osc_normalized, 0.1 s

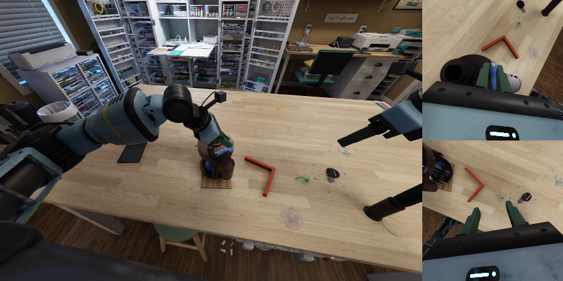R 520 -295 272, 30 21 -93, 57 -82 0, 56. L 541 18 184, 25 -60 -76, -92 -40 1, 17. Base. Head 10 45. Camera 207 14 516, 70 12 -70, 17 -99 0

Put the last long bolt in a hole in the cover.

[0.000, 0.000, 0.000, 0.000, 0.000, 0.000, -0.02, 0.001, 0.004, 0.067, 0.000, 0.000, 0.000, 0.70, 0.000, 0.000, 0.000, 0.000, 0.000]
